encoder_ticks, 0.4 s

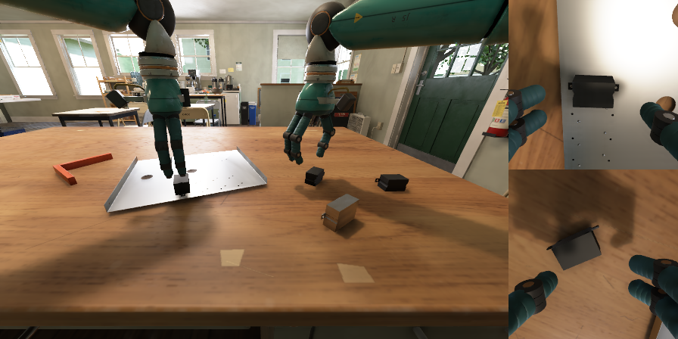R joints 95 44 -62 76 -99 92 111, 590 -126 71, 0 2 -100, -49 87 1, 59, tips 0 -39 146, 12 37 147, -12 38 147. L joints 103 58 -78 94 -89 82 78, 536 158 76, -1 0 -100, 95 32 -1, 79, tips 0 49 146, 12 -47 147, -12 -47 147. Torso joints 407. Base. Head 0 24. Camera 191 0 209, 91 0 -41, 0 -100 0
3133,2553,1342,2918,917,3092,3315,59,0,-39,146,12,37,147,-12,38,147,3216,2705,1156,3120,1035,2981,2933,79,0,49,146,12,-47,147,-12,-47,147,407,0,0,2048,2048,2322

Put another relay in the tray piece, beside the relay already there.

3085,2699,1354,3010,951,3080,2935,71,0,-45,146,12,44,147,-12,44,147,3216,2705,1156,3120,1035,2982,2934,79,0,49,146,12,-48,147,-12,-48,147,407,0,0,2048,2048,2323
